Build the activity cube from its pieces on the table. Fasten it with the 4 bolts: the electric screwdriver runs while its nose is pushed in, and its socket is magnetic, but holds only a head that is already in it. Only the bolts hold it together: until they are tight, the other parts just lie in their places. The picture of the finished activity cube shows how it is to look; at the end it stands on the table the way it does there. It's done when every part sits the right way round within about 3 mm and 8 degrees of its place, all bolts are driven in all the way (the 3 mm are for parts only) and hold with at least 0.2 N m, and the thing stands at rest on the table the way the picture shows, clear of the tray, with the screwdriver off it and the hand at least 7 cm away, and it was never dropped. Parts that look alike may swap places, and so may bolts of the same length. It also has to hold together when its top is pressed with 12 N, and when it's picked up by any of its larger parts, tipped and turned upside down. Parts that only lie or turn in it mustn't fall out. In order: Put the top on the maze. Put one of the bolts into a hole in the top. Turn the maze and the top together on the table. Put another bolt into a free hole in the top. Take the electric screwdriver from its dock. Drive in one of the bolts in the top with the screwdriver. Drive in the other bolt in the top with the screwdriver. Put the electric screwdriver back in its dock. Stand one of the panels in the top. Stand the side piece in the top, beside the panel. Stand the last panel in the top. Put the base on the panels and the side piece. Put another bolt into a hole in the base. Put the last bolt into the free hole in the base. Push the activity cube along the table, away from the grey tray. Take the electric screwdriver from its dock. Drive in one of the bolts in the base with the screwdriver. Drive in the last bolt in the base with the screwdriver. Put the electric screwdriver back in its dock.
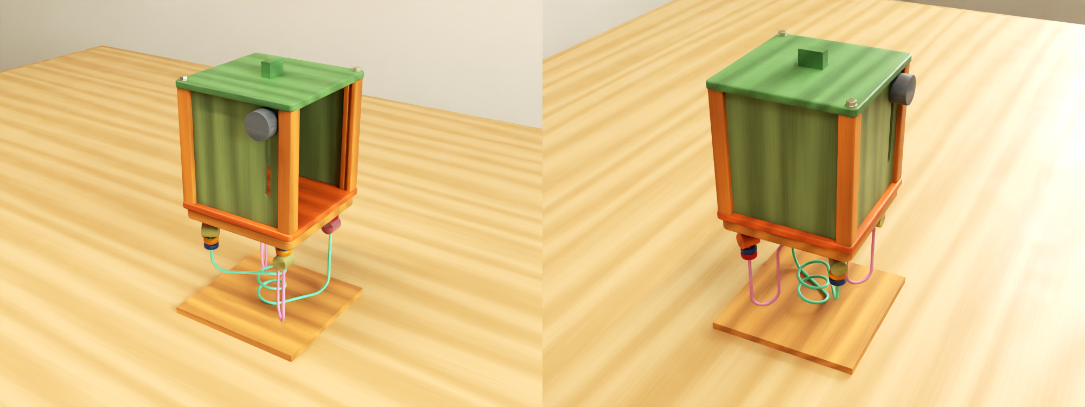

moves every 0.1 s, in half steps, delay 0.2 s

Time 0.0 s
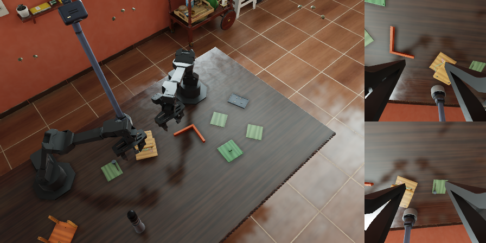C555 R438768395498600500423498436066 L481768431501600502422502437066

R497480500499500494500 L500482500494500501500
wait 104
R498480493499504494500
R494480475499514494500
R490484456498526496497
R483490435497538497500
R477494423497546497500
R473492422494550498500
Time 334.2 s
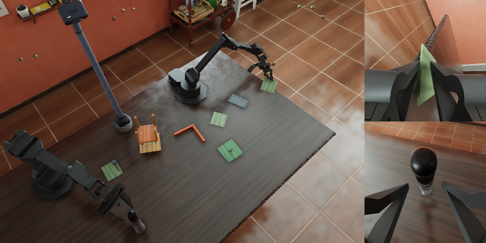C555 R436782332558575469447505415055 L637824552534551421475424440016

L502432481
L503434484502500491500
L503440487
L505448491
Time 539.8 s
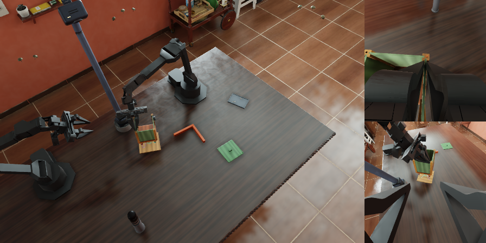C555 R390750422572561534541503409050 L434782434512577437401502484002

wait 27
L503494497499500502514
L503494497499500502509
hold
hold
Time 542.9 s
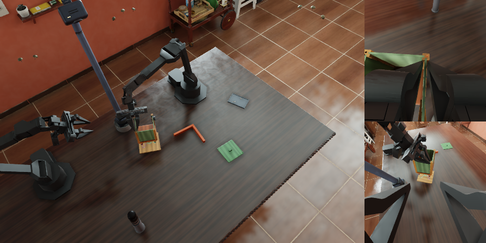C555 R390750422572561534541503409050 L434782434512577437401503484012

hold
L504490495
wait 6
L503488497
L497468503496502505500
L492442514494504508500
L490422525
L488404534
L491406534491502508500
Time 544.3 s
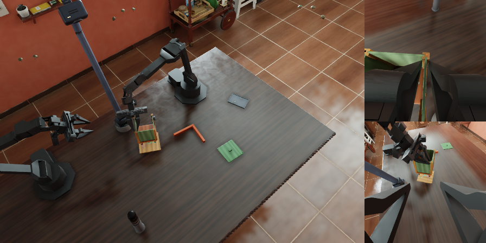C555 R390750422572561534541503409050 L434782435512578438401503484011

L496420527
L499436517
hold
hold
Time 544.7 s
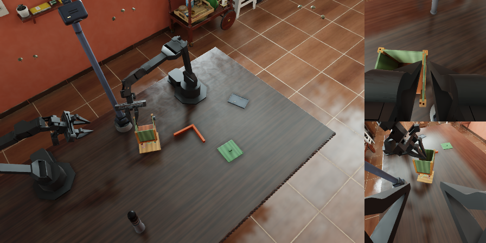C555 R390750422572561534541503409050 L433774440511577437401502485011

hold
hold
hold
hold
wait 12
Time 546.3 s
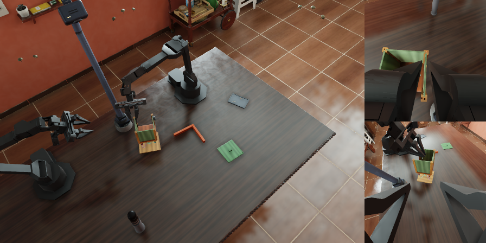C555 R390750422572561534541503409050 L434773440511577437401502484011

hold
hold
hold
hold
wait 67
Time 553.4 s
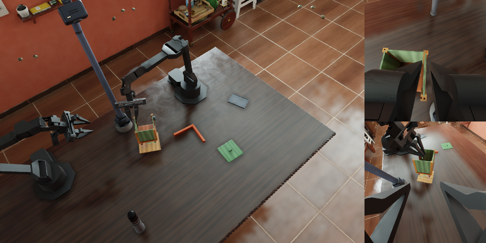C555 R390750422572561534541503409050 L433772440511577437401501484011

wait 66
L511470496496500505500
L533476485499500502500
L567476474502502501504
L603470468503508503500
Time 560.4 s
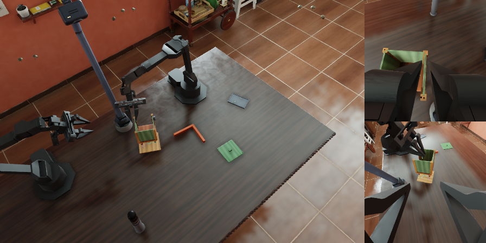C555 R390750422572561534541503409050 L433772440511577437401501485011

L630460469502514504506
L644452477498522506500
L646454484496526505503
L642466489497528500500
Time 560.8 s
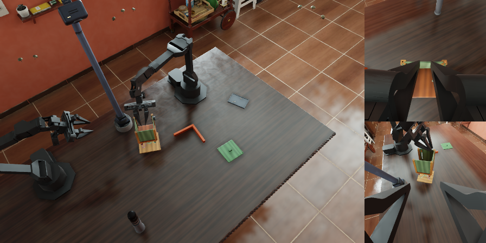C555 R390750422572561534541503409050 L451771435507580440400504493018

L637490487504526495500
L629518483513526490500
L624536474520524488500
L618542464523524490500
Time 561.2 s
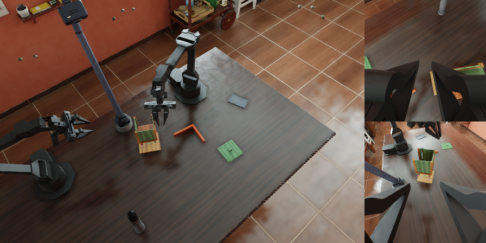C555 R390750422572561534541503409050 L473771433501582443401509510021

L615554462528524491504
L615558462529524495500
L619560467528526500497
L621560474526528506500
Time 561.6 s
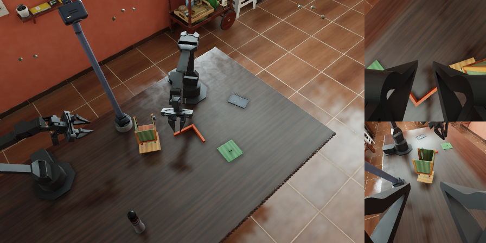C555 R390750422572561534541503409050 L489780429500589455404513525025

L624558479523530513500
L628560485517532517500
L630558489511532522500
L630556492504532527500
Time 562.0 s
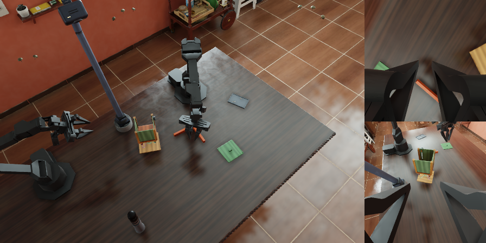C555 R390750422572561534541503409050 L511794426490596474411503546022

L628550498497532529500
L628546503489532530500
L626542509481530531500
L624536512473528530500
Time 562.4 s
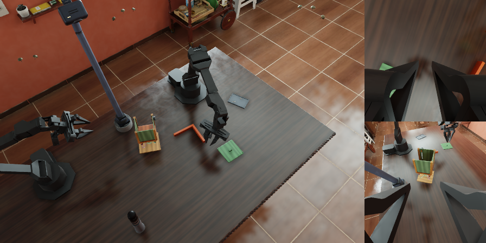C555 R390750422572561534541503409050 L531805427472594481423490563022

L621532515467526528500
L617526517461524525500
L609520518458520523500
L599516518457518519500
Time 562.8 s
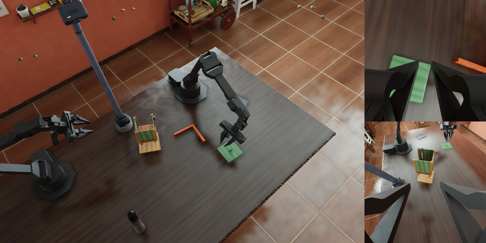C555 R390750422572561534541503409050 L547813430455586476436487576022

L576508510459516513500
L548502500467514509500
L523492490476510504500
hold
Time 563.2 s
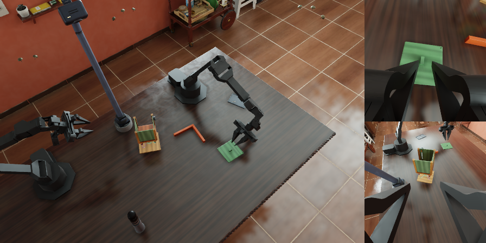C555 R390750422572561534541503409050 L562818434443574464446499584022

L504484488490504500500
hold
hold
L506482492494500498500
